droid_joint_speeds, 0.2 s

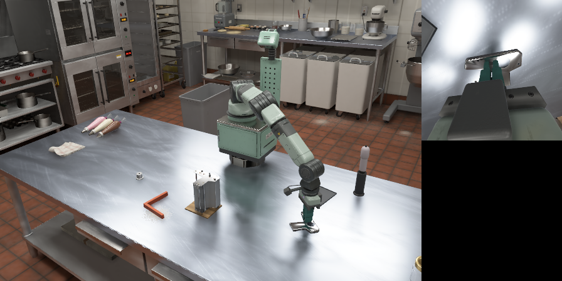R joints -43 77 29 62 -37 50 -61, 341 486 24, 0 1 -100, 69 72 0, 8. Camera 1507 891 947, -72 -54 -43, -59 81 -4

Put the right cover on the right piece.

[0.00, 0.00, 0.00, 0.00, 0.00, 0.00, 0.00, 1.00]
